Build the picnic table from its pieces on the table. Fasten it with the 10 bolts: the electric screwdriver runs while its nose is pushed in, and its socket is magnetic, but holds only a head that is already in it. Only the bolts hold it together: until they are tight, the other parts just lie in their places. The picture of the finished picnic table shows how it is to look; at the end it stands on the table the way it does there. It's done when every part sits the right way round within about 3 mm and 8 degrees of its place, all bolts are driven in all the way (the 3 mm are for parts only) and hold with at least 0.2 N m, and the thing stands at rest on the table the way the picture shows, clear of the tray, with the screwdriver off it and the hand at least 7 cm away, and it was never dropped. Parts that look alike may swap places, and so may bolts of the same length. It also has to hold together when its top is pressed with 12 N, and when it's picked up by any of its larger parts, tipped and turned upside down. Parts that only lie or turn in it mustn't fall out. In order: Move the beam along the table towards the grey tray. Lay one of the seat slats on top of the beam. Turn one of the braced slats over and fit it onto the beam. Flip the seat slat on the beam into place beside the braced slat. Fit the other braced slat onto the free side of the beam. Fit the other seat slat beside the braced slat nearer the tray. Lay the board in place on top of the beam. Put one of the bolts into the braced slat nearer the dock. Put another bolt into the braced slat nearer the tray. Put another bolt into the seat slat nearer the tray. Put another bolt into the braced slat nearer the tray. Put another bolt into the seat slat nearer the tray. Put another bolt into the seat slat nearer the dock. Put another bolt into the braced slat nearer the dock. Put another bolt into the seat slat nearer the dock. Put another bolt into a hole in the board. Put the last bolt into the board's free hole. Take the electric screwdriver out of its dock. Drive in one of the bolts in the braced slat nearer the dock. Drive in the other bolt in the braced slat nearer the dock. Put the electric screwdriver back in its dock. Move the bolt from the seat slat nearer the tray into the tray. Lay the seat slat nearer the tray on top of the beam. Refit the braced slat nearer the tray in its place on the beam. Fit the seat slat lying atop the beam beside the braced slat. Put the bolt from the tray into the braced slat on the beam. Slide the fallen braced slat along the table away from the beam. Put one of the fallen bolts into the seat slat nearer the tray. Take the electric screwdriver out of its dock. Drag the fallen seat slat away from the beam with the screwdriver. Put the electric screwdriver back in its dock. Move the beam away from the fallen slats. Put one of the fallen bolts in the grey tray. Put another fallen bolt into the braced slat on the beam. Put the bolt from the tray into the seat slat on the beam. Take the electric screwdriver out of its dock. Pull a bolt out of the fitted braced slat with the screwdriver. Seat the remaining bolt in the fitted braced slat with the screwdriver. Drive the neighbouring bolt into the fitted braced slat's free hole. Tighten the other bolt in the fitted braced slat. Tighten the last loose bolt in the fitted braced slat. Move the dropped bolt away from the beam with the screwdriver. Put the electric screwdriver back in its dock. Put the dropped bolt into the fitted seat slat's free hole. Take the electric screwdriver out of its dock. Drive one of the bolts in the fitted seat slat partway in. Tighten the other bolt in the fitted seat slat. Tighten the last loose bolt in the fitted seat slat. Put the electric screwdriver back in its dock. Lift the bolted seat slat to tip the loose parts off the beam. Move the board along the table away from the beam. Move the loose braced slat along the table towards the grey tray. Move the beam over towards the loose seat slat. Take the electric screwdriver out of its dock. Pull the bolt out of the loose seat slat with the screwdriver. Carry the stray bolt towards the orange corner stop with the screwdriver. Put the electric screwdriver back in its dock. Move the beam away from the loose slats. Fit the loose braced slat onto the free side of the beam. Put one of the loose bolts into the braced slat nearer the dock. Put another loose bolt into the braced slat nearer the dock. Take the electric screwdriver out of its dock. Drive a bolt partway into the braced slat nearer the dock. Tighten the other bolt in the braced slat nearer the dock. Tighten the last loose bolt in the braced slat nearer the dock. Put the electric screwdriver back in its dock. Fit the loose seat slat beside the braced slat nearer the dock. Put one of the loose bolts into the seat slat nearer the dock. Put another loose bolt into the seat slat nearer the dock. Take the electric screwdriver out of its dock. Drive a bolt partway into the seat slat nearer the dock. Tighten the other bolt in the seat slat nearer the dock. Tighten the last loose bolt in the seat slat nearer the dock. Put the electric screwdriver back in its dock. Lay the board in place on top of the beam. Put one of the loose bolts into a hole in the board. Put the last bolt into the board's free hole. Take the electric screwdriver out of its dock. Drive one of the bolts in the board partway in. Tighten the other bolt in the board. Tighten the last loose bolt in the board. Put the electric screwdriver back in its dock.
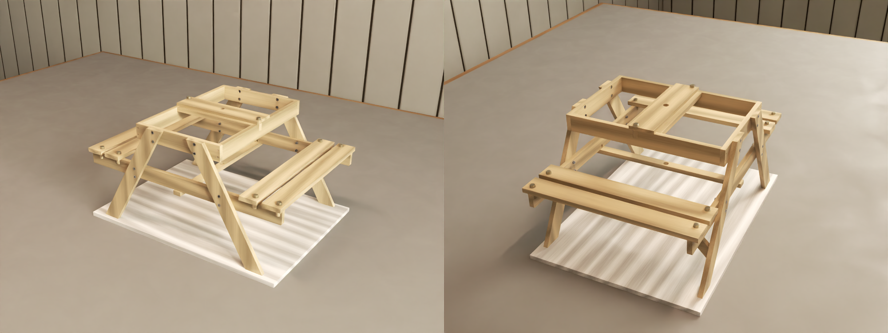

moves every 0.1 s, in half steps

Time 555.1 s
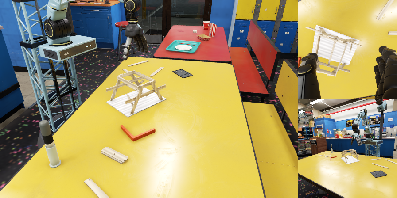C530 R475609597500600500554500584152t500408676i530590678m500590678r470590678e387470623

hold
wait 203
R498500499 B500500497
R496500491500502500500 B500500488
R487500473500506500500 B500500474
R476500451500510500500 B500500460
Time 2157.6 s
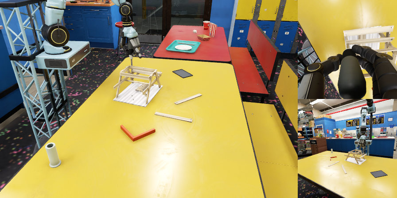C530 R466619627504600498584496445024t500479675i530519677m500527677r470607671e388462625

hold
hold
R500502500
R502498501
R502498501
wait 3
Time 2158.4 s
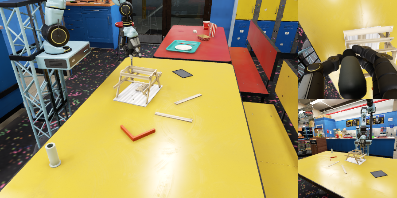C530 R466619627504600498584496446024t500479675i530519677m500527677r470607671e388462625

hold
hold
hold
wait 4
R499504502
R499508502
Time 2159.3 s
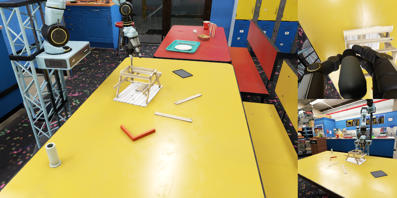C530 R466619627504600498584496445024t500480675i530519677m500527677r470607671e388462625

R497510501
R497510501
hold
hold
hold
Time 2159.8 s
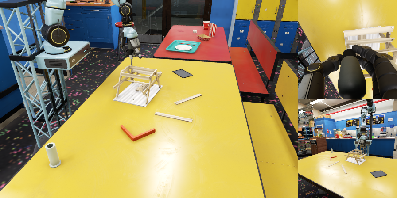C530 R466620627504600498584496445024t500480675i530519677m500527677r470607671e388462626

Ri500480492
hold
hold
hold
Rt500524489
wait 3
R500502500
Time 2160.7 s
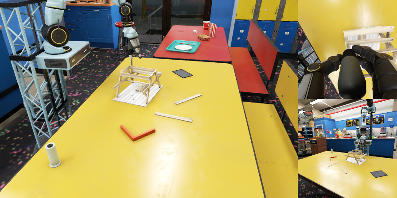C530 R466620627504600498584495445024t500480675i530519677m500527677r470607671e388462626

R500500500
R500500500
hold
R500502500
hold
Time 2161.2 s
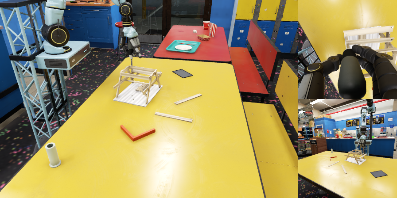C530 R466619627504600498584496445024t500480675i530519677m500527677r470607671e388462625

hold
hold
hold
hold
hold
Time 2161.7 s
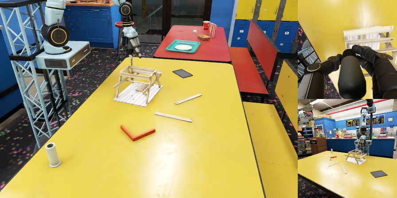C530 R466619627504600498584496445024t500480675i530519677m500527677r470607671e388462625

hold
R500500500
R500496500
R500494500
R499492502
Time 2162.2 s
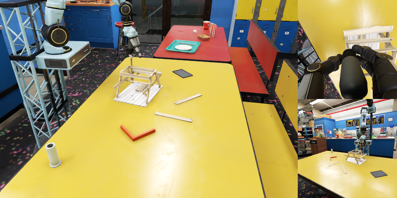C530 R466618627504600498584496445024t500480675i530520677m500527678r470607671e387462625

R500492500504500502500m500479493
R501496498506500501500
R504498497507500499500
R504498497505500498500
hold
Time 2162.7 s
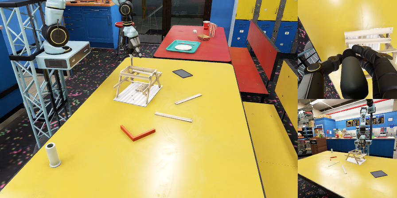C530 R466618627504600502584498445024t500480675i530520677m500527678r470607671e387462623

R501498498502500501500
hold
hold
hold
hold
Ri500479491
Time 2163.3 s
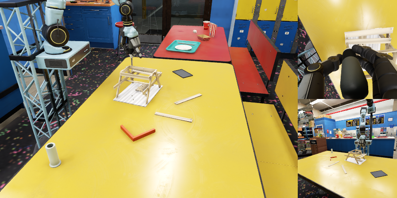C530 R466618627503600503584499445024t500480675i530520677m500527678r470607671e388462623

hold
hold
hold
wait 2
R499498502498500499500
R499498502496500498500
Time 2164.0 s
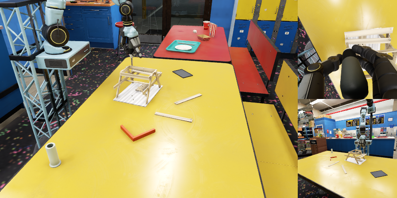C530 R466618627503600502584498445024t500480675i530520677m500527678r470607671e388462623

R499498502495500497500
R500496500495500497500
R499496502496500500500t500524490
hold
hold
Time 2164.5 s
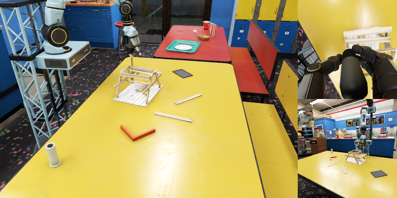C530 R466618628504600499584496445024t500479676i530519677m500527678r470607671e387462625

hold
hold
Rt500524489
hold
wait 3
R499498497
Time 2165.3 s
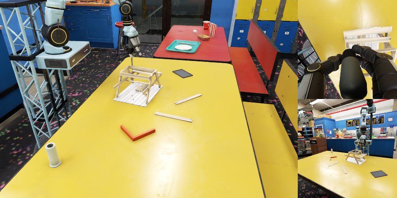C530 R466618628504600499584496445024t500479676i530519677m500527678r470607671e387462625

R497498496
hold
R499498497
hold
R500498500
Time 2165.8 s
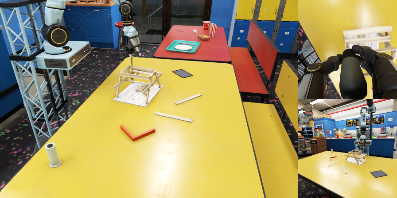C530 R466618627504600499584496445024t500479676i530519677m500527678r470607671e387462624

hold
hold
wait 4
R500500500
R498502499
R498502499
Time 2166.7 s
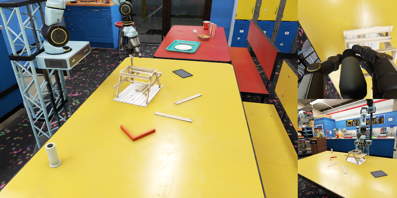C530 R466618627504600499584496445024t500479676i530519677m500527678r470607671e387462625

R498502499
hold
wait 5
R500502500
R502506501
R502508501
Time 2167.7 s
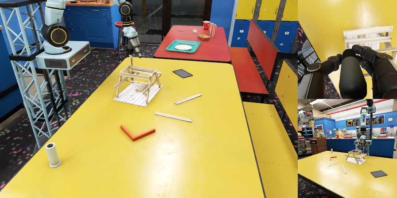C530 R466619627504600499584496445024t500479675i530519677m500527678r470607671e387462625

R500508500
R498508499
Rt500523490
hold
Rt500525488i500482493
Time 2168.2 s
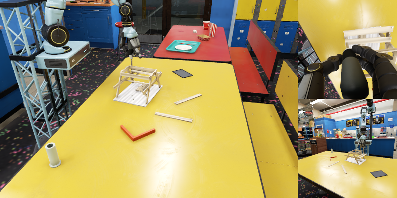C530 R466619627504600499584496446024t500479675i530519677m500527678r470607671e388462625

hold
hold
Ri500481493
hold
hold
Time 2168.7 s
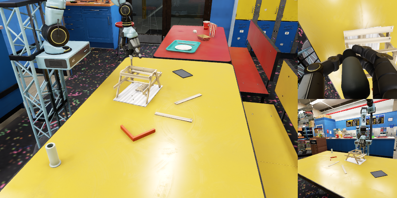C530 R466619627504600499584496446024t500480675i530520677m500527678r470607671e388462625

Rt500524489
hold
hold
R500502500
R500498500
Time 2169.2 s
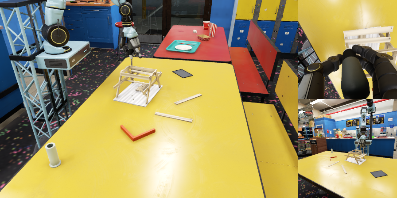C530 R466619627504600499584496446024t500480675i530520677m500527678r470607671e388462625

R500498500
hold
hold
hold
hold
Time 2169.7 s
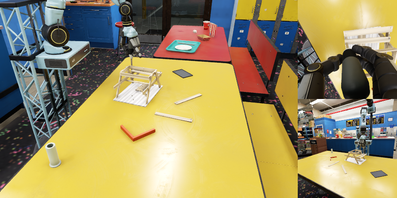C530 R466618627504600499584496446024t500480675i530520677m500527678r470607671e387462625

hold
hold
hold
hold
hold
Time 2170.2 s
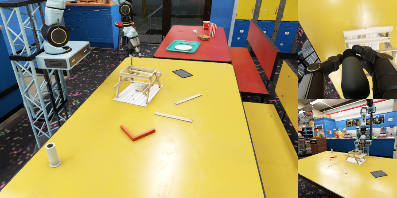C530 R466618627504600499584496446024t500480675i530520677m500527678r470607671e387462625

R500500500
R500498500
R501496498
R501494498
R504494500
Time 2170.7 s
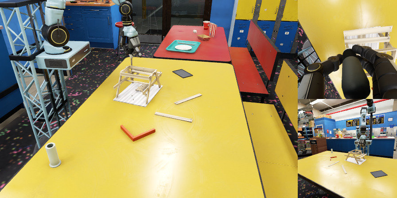C530 R466618627504600499584496445024t500480675i530520677m500527678r470607671e387462624

R505496503i500480492
R505498503
hold
hold
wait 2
R501498498499500497500
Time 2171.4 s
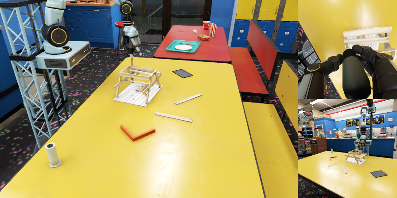C530 R467618628504600499584496445024t500480675i530520677m500527678r470607671e387462625

hold
hold
hold
hold
hold
R498498499500500496500
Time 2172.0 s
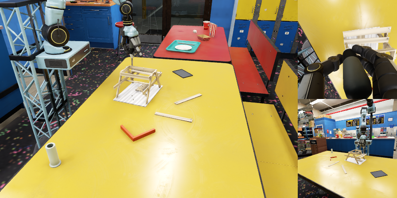C530 R467618627505600498584495446024t500480675i530520677m500527678r470607671e387462625

R496498500498500492500
hold
Rm500478492
hold
R501498498
